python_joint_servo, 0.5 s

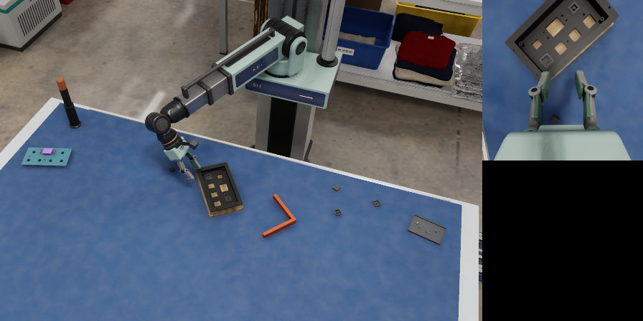R joints 29 83 73 73 28 -96 65, 587 -171 70, 3 52 -85, 100 -6 0, 43. Torso joints 605. Base. Camera 1594 343 1390, -63 -21 -75, -33 95 1
arm.servo_j([0.499, 1.453, 0.073, 0.073, 0.495, -1.681, 1.132])
arm.gripper.move(0.043)
torso.move(0.605)
base.move(0.000, 0.000, 0.000)

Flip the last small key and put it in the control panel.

arm.servo_j([0.787, 1.333, 0.075, 0.075, 0.855, -1.626, 1.216])
